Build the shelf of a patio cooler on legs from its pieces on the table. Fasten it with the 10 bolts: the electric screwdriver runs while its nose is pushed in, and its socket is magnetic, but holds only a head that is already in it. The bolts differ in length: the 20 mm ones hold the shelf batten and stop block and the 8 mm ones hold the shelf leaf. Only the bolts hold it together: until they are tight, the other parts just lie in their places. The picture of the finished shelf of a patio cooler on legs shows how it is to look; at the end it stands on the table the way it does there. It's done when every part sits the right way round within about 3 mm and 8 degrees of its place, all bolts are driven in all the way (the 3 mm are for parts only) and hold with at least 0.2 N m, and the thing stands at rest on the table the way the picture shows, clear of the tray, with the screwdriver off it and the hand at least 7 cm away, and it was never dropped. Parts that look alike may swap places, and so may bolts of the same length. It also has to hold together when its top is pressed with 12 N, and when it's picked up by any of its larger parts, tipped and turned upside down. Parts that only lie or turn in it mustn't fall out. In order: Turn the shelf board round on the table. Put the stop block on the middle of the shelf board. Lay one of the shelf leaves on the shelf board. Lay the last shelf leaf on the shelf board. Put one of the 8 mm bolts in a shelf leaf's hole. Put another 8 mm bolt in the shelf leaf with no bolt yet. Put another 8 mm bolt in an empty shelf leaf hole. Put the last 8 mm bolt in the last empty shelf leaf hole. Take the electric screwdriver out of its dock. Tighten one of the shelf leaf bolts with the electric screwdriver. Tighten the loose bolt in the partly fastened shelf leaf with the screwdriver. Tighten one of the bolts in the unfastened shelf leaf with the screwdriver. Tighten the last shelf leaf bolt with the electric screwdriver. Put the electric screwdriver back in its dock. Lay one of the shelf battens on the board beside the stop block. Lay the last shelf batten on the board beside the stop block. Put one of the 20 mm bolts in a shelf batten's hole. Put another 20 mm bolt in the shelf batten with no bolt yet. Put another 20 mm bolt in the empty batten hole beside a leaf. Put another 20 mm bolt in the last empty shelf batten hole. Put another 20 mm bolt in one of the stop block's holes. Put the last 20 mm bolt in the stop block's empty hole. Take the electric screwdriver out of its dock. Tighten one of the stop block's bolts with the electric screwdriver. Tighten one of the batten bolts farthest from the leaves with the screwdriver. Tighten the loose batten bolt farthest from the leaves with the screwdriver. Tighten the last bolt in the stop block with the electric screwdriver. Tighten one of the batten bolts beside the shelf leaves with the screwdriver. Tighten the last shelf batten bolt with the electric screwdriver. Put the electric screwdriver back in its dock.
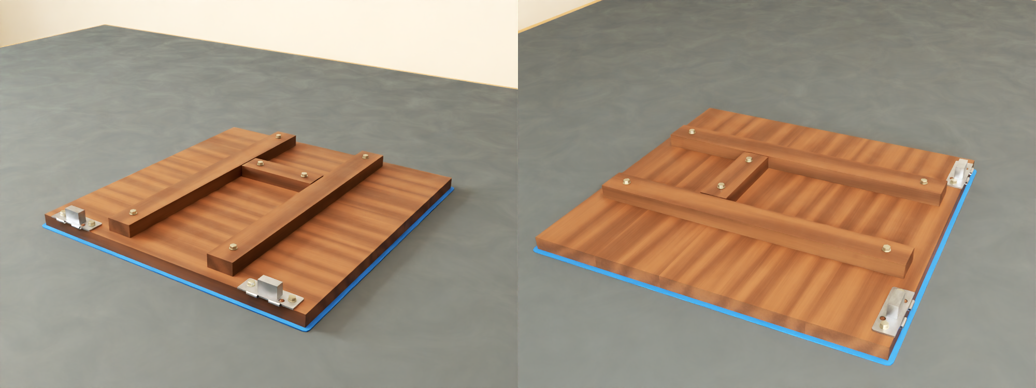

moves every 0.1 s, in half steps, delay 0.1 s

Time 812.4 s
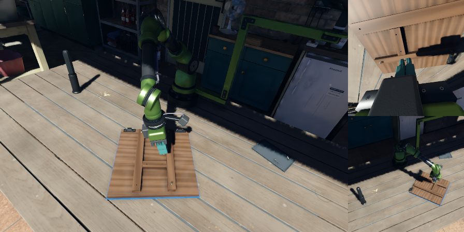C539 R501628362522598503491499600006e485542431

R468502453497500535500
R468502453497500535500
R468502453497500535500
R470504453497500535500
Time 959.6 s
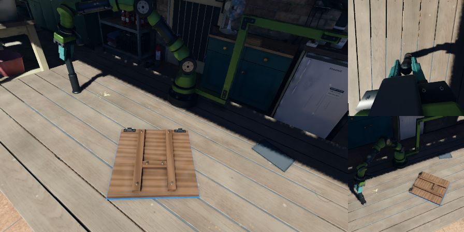C539 R374600477467593513536500593030e471536473

hold
hold
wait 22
R500494498
R498486498
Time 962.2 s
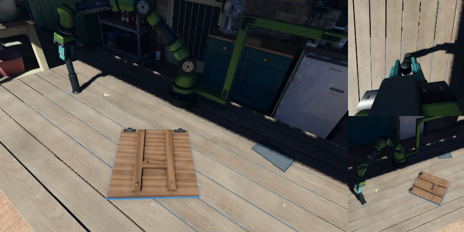C539 R374600477467593514536499593030e471536473

R500472498
R502458500
R500446500
R500442502
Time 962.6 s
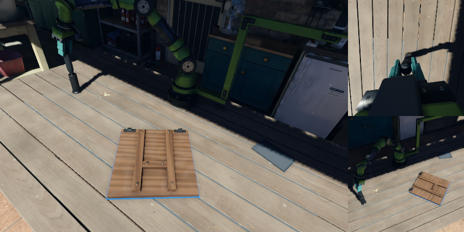C539 R374595476467594513536500593029e471536473

R500440502
R500438500
R498440500
R498440498
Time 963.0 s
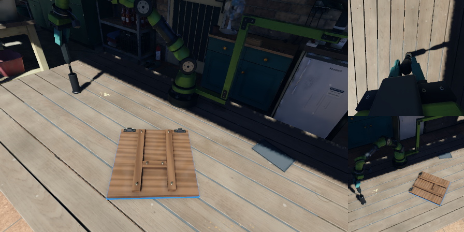C539 R374582476467593513536500593029e471536473

R506446491
R518452480
R534462465
R547472450
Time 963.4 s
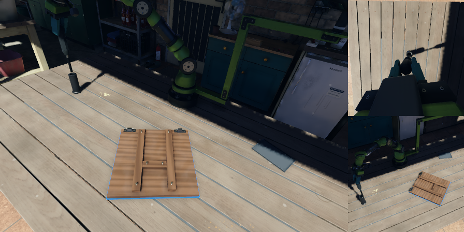C539 R376570474467593513536500593029e471536471

R557480440
R561486437498500500500
R565492436
R566494434
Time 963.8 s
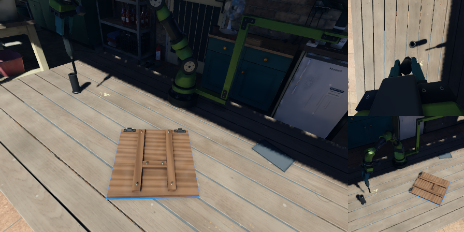C539 R388566462466593513536500593029e483528467

R566494432
R564494432
R564496432
R564500432
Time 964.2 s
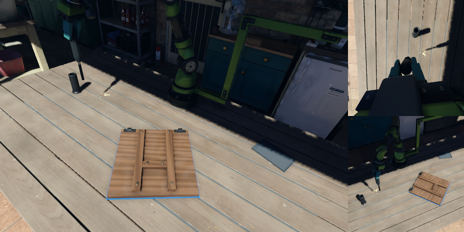C539 R404565445466593513536500593029e495522465

R564500432
R564498430
R564496430500500500500
R562498431
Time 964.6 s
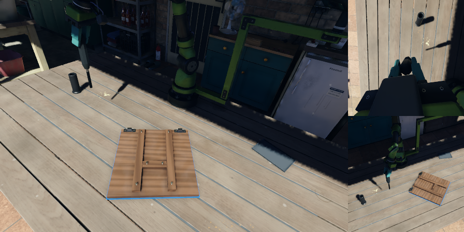C539 R416565432467593513536500593029e503520464

R564500430
R566502430
R565504428
R566506430
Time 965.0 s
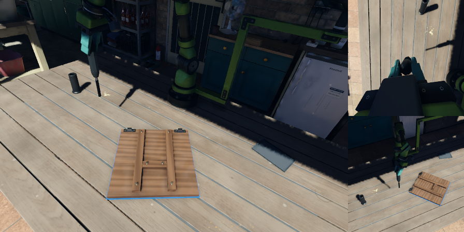C539 R432565415467593513536500593029e507519462

R566506430
R564506430
R563506428
R563508428e492510471
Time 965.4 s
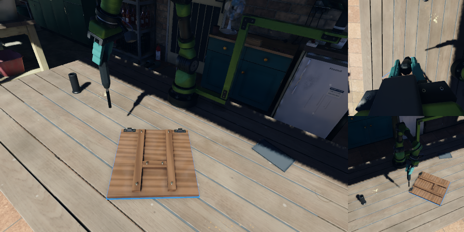C539 R446567399467593513536500593029e508520457

R563508428
R562508431
R565512428
R566516430
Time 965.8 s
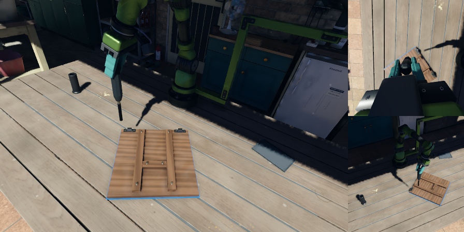C539 R460569383467593513536500593029e507522450

R564518432
R564522432
R561528437
R558536444
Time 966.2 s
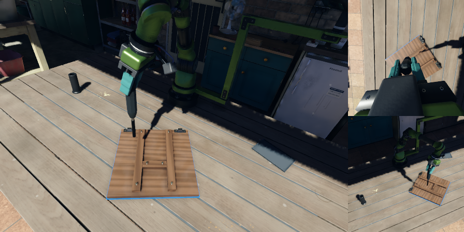C539 R474574368467593513536500593029e507527438

R548540452
R535542462
R520532478
R510520490
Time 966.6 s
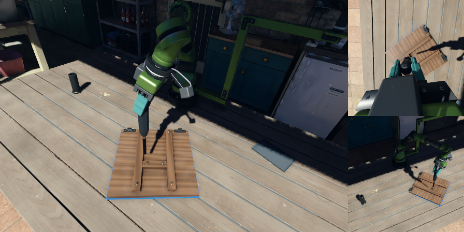C539 R483582359467593513536500593029e509533429

R504510497
hold
hold
hold
hold
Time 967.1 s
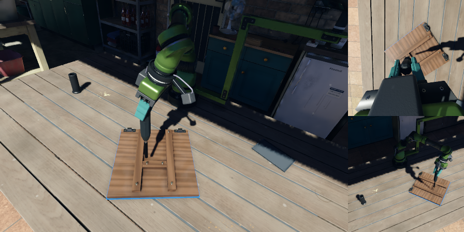C539 R484585358467594513536500593029e509533428

R500498500
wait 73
R502504500500500502500
R502512500
R504522501
R505528503
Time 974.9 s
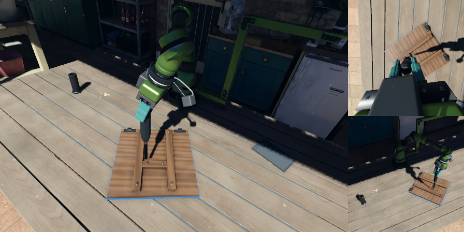C539 R485587358466593513536500593029e509533428

R502522502e490502502
R500514500
R500510500
R500506500
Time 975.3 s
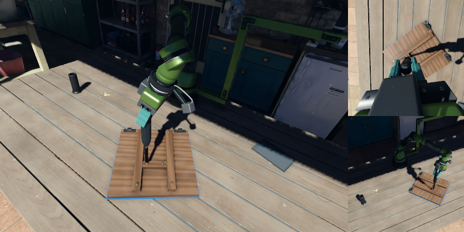C539 R485592358466593513536500593029e508534428

hold
hold
hold
hold
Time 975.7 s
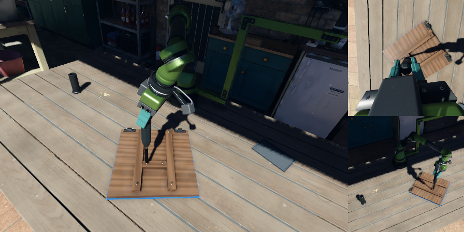C539 R485592358466593513536500593029e508534428

hold
hold
hold
hold
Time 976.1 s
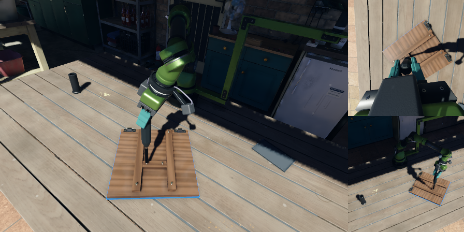C539 R485592358466593513536500593029e508534428

R500500500
R502506500
R502512500
R500514500
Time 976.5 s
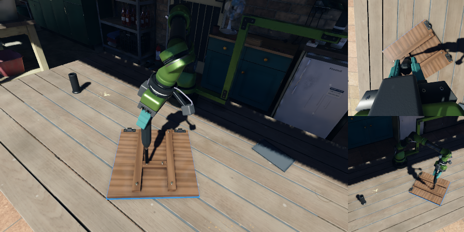C539 R485593358466593513536500593029e508534428

R500516500
hold
hold
hold
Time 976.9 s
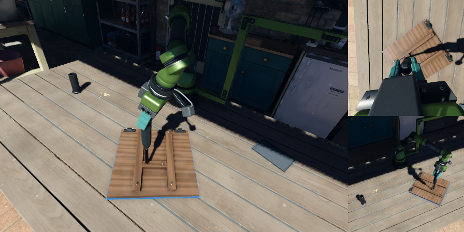C539 R485594358466593513536500593029e508534428

R500512500
hold
hold
hold
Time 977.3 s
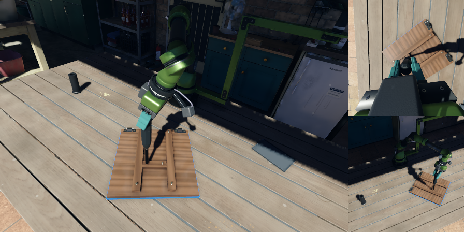C539 R485594358466593513536500593029e508534428

R500512500
hold
R500512500
hold
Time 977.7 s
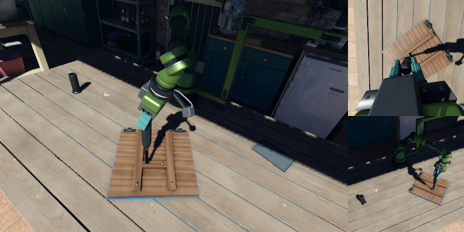C539 R485594358466593513536500593029e508534428

hold
hold
hold
Re532496496
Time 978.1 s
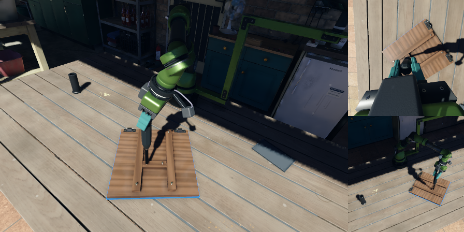C539 R485594358466593513536500593029e508534428

hold
hold
hold
R500510500
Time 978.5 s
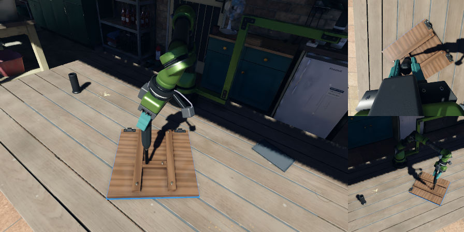C539 R485594358466593513536500593029e512533427

R500512500
hold
hold
hold
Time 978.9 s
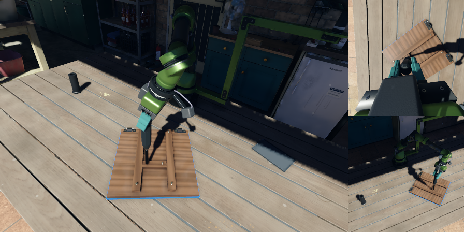C539 R485595358466593513536500593029e512533427

R500512500
hold
hold
hold
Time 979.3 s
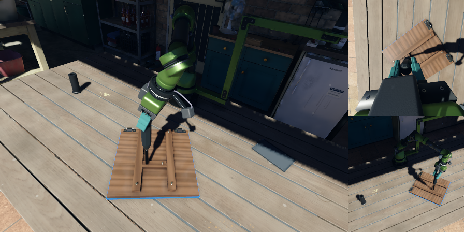C539 R485595358466593513536500593029e512533427

hold
hold
hold
R500512500
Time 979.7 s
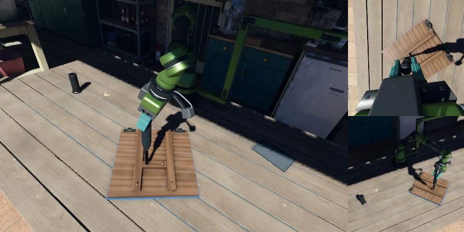C539 R485595358466593513536500593029e512533427

hold
hold
hold
hold
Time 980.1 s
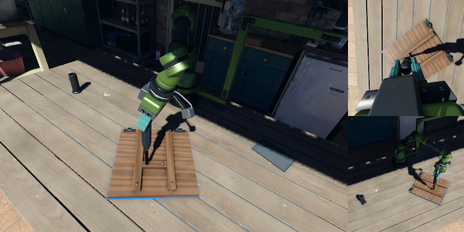C539 R485595358466593513536500593029e512533427

hold
hold
R500512500
hold
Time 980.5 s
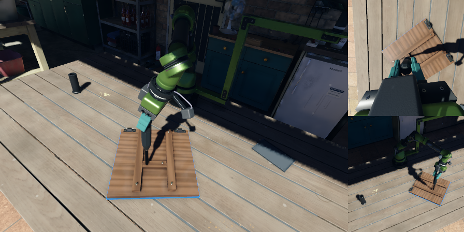C539 R485595358466593513536500593029e512533427

hold
hold
hold
hold
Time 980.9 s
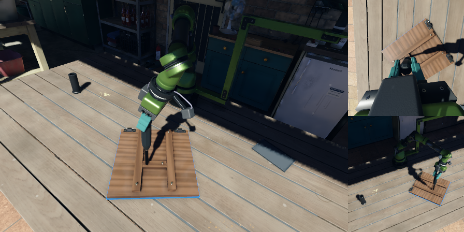C539 R485595358466593513536500593029e512533427

hold
hold
hold
hold
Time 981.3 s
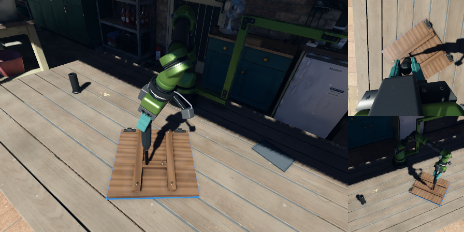C539 R485595358466593513536500593029e512533427

hold
hold
hold
hold
hold
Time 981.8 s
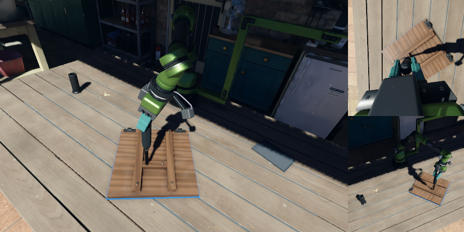C539 R485595358466593513536500593029e512533427

Re547500493
hold
hold
hold
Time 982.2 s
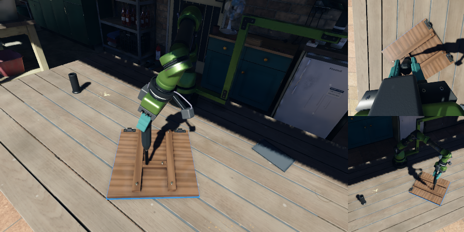C539 R485595358466593513536500593029e517533427

hold
hold
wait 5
R500506500
R500500500
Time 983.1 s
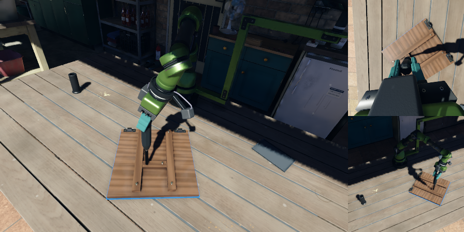C539 R485595358466593513536500593029e518533427

R500486500
R500472500500498502500
R499458496500492502500
R498456490500488500500
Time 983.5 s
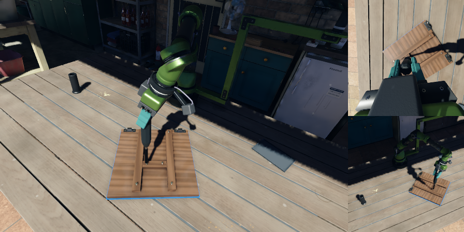C539 R485591358466593513535500594029e518533427

R495464485500480500500
R494474479500472500500
R492482471500470500500
R491488465500468500500
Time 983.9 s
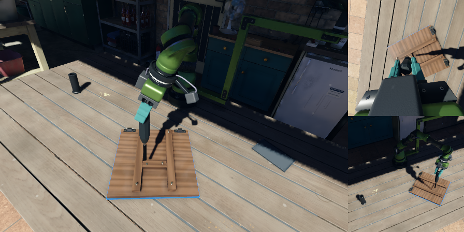C539 R484585355464593508521500598029e518533427

R488492462500466500500
R488492460500466500500
R490496459500466500500
R490498459500466500500
